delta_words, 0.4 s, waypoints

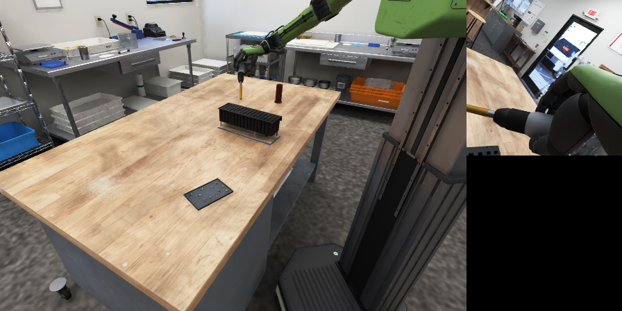R 34 318 1248, -48 87 -8, -83 -48 -28, 28, tips 15 23 124, 24 66 125, 6 65 126, -10 43 56. Base. Camera 606, 0 54 84, 100 0 0

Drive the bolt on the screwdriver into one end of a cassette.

R left 4 away 4 tipaway 12 ccw 6 tipleft 4 close 15t503521494i498488496m500494498r500500500 B500500500
